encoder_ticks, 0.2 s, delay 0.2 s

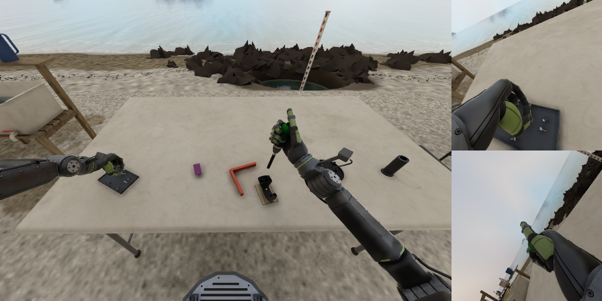R joints 12 42 -22 117 152 0 -9, 500 -128 292, 27 92 30, 95 -30 7, 0, tips 66 95 80, 22 45 81, 6 36 72, -11 34 69, -29 47 76. L joints 87 70 -120 78 100 -17 20, 535 456 26, 7 -27 -96, -98 -19 -2, 0, tips 18 -41 106, 19 -54 107, 7 -45 63, -10 -43 56, -22 -42 51. Torso joints 379. Base. Head 0 45. Camera 103 1 590, 71 0 -71, 0 -100 0
2185,2524,1794,3378,3780,2049,1942,0,66,95,80,22,45,81,6,36,72,-11,34,69,-29,47,76,3043,2843,682,2940,3185,1853,2275,0,18,-41,106,19,-54,107,7,-45,63,-10,-43,56,-22,-42,51,379,0,0,2048,2048,2560

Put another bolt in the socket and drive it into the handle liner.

2266,2355,1715,3255,3783,2023,1965,0,64,96,80,22,45,79,6,37,70,-11,35,67,-29,48,76,2893,2871,853,3096,2643,1862,2905,0,19,-46,103,20,-49,105,7,-45,63,-10,-43,56,-21,-41,52,380,0,0,2048,2049,2560
